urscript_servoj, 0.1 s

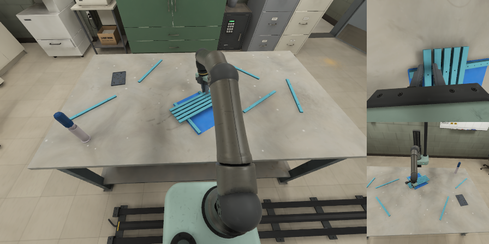R joints -2 62 3 53 -12 77 61, 692 -6 32, -19 -18 -97, -78 -57 26, 21. Torso joints 430. Base. Camera 5 149 671, 57 -1 -82, -2 -100 0
servoj([-0.0290, 1.0838, 0.0442, 0.9239, -0.2134, 1.3473, 1.0610])
rq_move(207)
set_torso([0.430])
set_base([0.000, 0.000, 0.0000])

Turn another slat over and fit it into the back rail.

servoj([-0.0290, 1.0804, 0.0441, 0.9192, -0.2128, 1.3552, 1.0593])
